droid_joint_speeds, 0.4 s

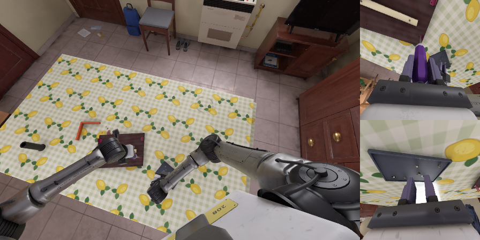R joints 29 1 -103 88 15 -100 -35, 225 61 46, 28 -27 -92, 70 71 1, 22. L joints 65 43 -100 116 60 -75 62, 395 164 208, 1 -1 -100, -29 -96 0, 29. Torso joints 512. Base. Camera 209 -27 876, 32 -17 -93, -48 -88 0

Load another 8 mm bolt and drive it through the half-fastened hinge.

[0.00, 0.00, 0.00, 0.00, 0.00, 0.00, 0.00, 0.77, 0.01, 0.00, 0.01, 0.02, 0.01, -0.01, 0.01, 1.00, 0.000, 0.000, 0.000, 0.000]
